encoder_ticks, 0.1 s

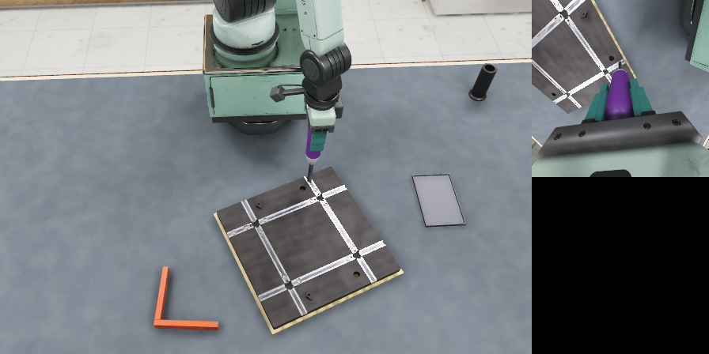R joints -25 22 5 141 -7 17 -56, 263 117 181, 0 -1 -100, -100 -4 0, 34. Camera 1001 -31 1071, -58 3 -81, 5 100 0
1764,2304,2103,3653,1970,2239,1407,34

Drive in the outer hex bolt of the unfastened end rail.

1763,2309,2101,3655,1970,2230,1409,25
